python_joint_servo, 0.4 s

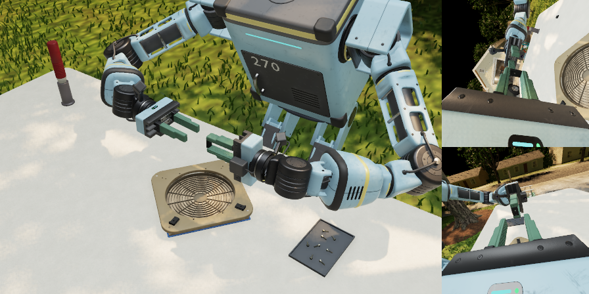R joints 85 45 -64 104 144 -38 105, 498 -30 230, 1 100 -7, 100 -1 0, 36. L joints 75 42 -53 102 139 -44 15, 498 43 225, -1 -100 -1, 0 1 -100, 23. Torso joints 384. Base. Camera 1141 548 837, -64 -48 -61, -59 81 -2
right.servo_j([1.482, 0.778, -1.124, 1.814, 2.505, -0.658, 1.828])
right.gripper.move(0.036)
left.servo_j([1.311, 0.728, -0.919, 1.780, 2.427, -0.775, 0.268])
left.gripper.move(0.023)
torso.move(0.384)
base.move(0.000, 0.000, 0.000)

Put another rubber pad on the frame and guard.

left.servo_j([1.311, 0.728, -0.919, 1.781, 2.427, -0.774, 0.269])
left.gripper.move(0.000)
base.move(0.000, 0.015, 0.000)
